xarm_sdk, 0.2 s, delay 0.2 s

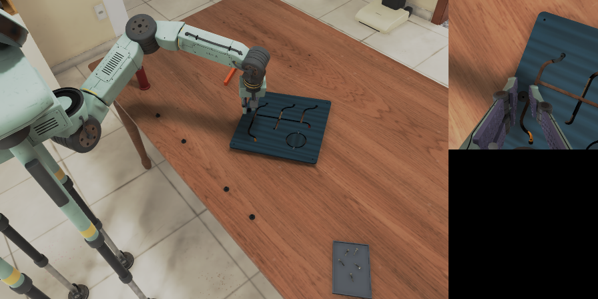R 768 -114 82, 5 29 -96, 82 -55 -12, 17. Base. Camera 198 -920 1014, 31 57 -76, 80 -58 -11
arm.set_servo_cartesian([767.8, -113.9, 81.8, -172.7, -15.3, 54.2])
arm.set_gripper_position(123)
base.move(0.0, 0.0, 0.0)

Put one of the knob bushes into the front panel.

arm.set_servo_cartesian([853.4, -92.2, 70.5, -179.4, -0.7, 55.3])
arm.set_gripper_position(0)
